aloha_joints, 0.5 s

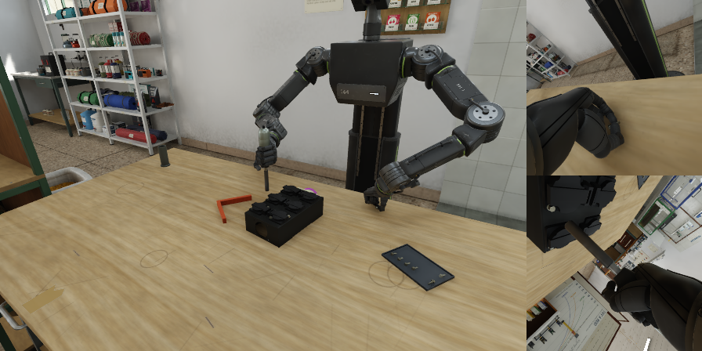R joints 38 34 -52 96 -6 -28 -37, 665 -123 218, 96 -26 -10, 24 96 -16, 0, tips 30 53 86, 16 29 61, 4 26 63, -7 22 58, -18 23 59. L joints 52 47 -88 89 103 -69 -98, 363 179 -3, -5 4 -100, 66 75 0, 0, tips 15 -34 89, 16 -46 90, 6 -38 53, -8 -35 48, -18 -35 43. Torso joints 752. Base. Camera 1338 426 577, -72 -55 -42, -59 81 -5
[0.903, 0.814, -1.533, 1.560, 1.790, -1.200, -1.708, 0.00, 0.015, -0.034, 0.089, 0.016, -0.046, 0.090, 0.006, -0.038, 0.053, -0.008, -0.035, 0.048, -0.018, -0.035, 0.043, 0.672, 0.589, -0.909, 1.670, -0.106, -0.487, -0.651, 0.00, 0.030, 0.053, 0.086, 0.016, 0.029, 0.061, 0.004, 0.026, 0.063, -0.007, 0.022, 0.058, -0.018, 0.023, 0.059, 0.752, 0.000, 0.000, 0.000]

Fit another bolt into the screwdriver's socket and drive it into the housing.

[0.851, 0.810, -1.462, 1.557, 1.752, -1.233, -1.703, 0.00, 0.016, -0.037, 0.088, 0.017, -0.043, 0.089, 0.006, -0.038, 0.053, -0.009, -0.036, 0.046, -0.018, -0.034, 0.044, 0.675, 0.591, -0.911, 1.673, -0.098, -0.491, -0.652, 0.00, 0.029, 0.055, 0.086, 0.016, 0.036, 0.044, 0.005, 0.038, 0.047, -0.009, 0.037, 0.043, -0.019, 0.034, 0.037, 0.752, 0.000, 0.000, 0.000]
